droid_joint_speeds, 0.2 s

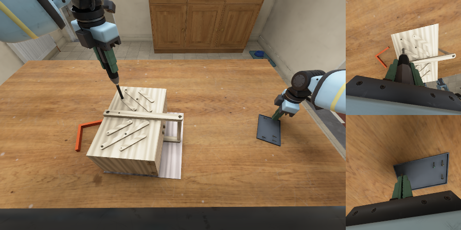R joints 106 48 -105 55 98 -69 -59, 586 -479 37, -1 0 -100, -91 42 1, 2. L joints 123 30 -82 77 -86 103 17, 579 193 310, 0 0 -100, -51 -86 0, 29. Torso joints 423. Base. Camera 180 -1 566, 62 0 -78, -1 -100 0

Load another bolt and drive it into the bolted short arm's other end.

[0.17, 0.02, -0.04, 0.27, -0.09, -0.29, 0.53, 1.00, 0.00, 0.00, 0.00, 0.00, 0.00, 0.00, 0.00, 1.00, 0.000, 0.000, 0.000, 0.00]
